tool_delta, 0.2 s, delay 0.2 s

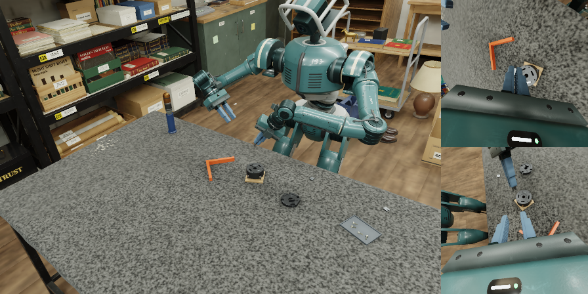R -7 682 1274, 55 71 -45, -63 0 -78, 26. L 101 747 1179, -49 81 32, 82 55 -16, 4. Base. Camera 1671, -4 54 84, 100 7 0

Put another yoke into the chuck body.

R499501483500500500500 L482533523486478442496
